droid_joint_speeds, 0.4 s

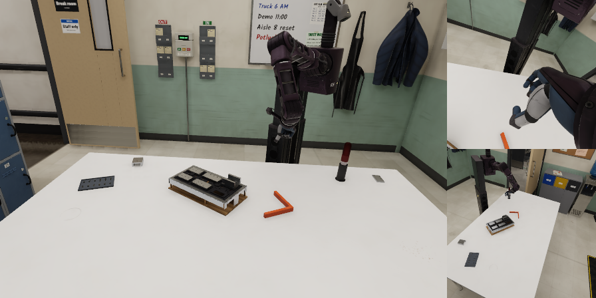R joints 14 112 -73 95 -42 72 44, 101 -483 246, -30 -8 -95, -21 98 -2, 27, tips 13 12 91, 13 66 91, 5 37 62, -8 34 56, -17 32 50. Torso joints 777. Base. Camera 629 -1436 671, -60 69 -41, 75 67 2

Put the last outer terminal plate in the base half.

[0.00, 0.00, 0.01, 0.00, 0.00, 0.00, 0.01, 0.66, 0.000, 0.000, 0.000, 0.000, 0.000, 0.000, 0.000, 0.000, 0.000, 0.000, 0.000, 0.000, 0.000, 0.000, 0.000, 0.000, 0.201, 0.255, 0.095]
